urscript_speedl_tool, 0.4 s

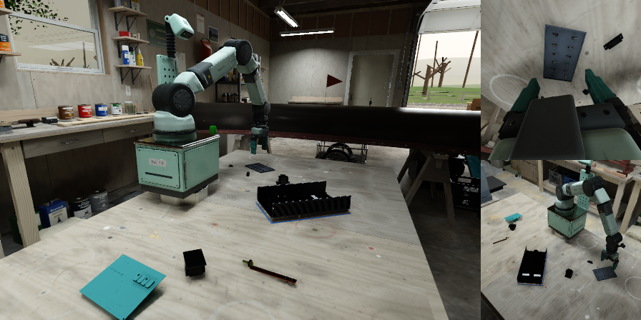R 104 313 1379, -1 100 6, -61 4 -79, 92. Camera 418, 0 26 97, 100 -1 0

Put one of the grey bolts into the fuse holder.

speedl(in_tool([0.007, 0.019, 0.023, 0.48, -0.33, -0.61]), a=5)
rq_move(85)
